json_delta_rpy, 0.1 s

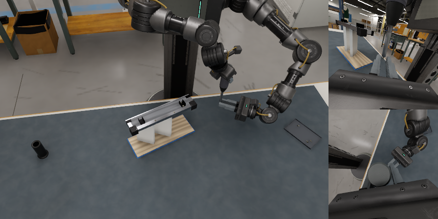R 437 207 295, -37 38 -85, 71 70 1, 37. L 440 218 133, -26 -97 0, -97 26 0, 15. Base. Camera 1267 30 1099, -62 -6 -78, -10 99 1

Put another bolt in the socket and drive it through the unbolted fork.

{"right": {"grip": 0.25}, "left": {"position": {"x": -0.1, "y": 0.0, "z": -1.1}, "grip": 0.16}}
